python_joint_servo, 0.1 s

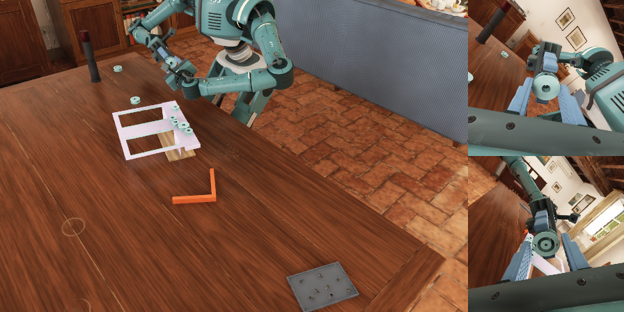R joints 43 38 -69 126 -139 12 -42, 364 82 977, 26 97 0, 54 -15 83, 47. L joints 62 62 -80 105 -11 62 -68, 370 104 976, -26 -97 1, -81 22 55, 40. Torso joints 332. Base. Camera 1014 1185 1554, -52 -57 -64, -76 65 2
right.servo_j([0.759, 0.660, -1.202, 2.205, -2.431, 0.213, -0.739])
right.gripper.move(0.047)
left.servo_j([1.087, 1.082, -1.392, 1.837, -0.186, 1.085, -1.195])
left.gripper.move(0.040)
torso.move(0.332)
base.move(0.000, 0.000, 0.000)

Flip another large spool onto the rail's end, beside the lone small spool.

right.servo_j([0.760, 0.657, -1.203, 2.202, -2.430, 0.214, -0.740])
right.gripper.move(0.055)
left.gripper.move(0.037)
